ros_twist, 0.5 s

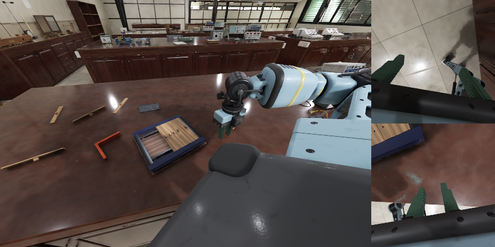R 299 -441 155, -1 0 -100, -34 -94 0, 31. L 245 524 155, 0 0 -100, 34 -94 0, 110. Base. Head -49 41. Camera 181 -65 524, 50 -57 -65, -75 -66 0

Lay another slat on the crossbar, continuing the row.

right_twist: {linear: {x: 0.000, y: 0.000, z: 0.000}, angular: {x: 0.00, y: 0.00, z: 0.00}}
right_gripper: {position: 0.031}
left_twist: {linear: {x: 0.000, y: 0.000, z: 0.000}, angular: {x: 0.00, y: 0.00, z: 0.00}}
left_gripper: {position: 0.110}
cmd_vel: {linear: {x: 0.049, y: 0.071}, angular: {z: -0.490}}
head: {pan: 0.00, tilt: 0.00}
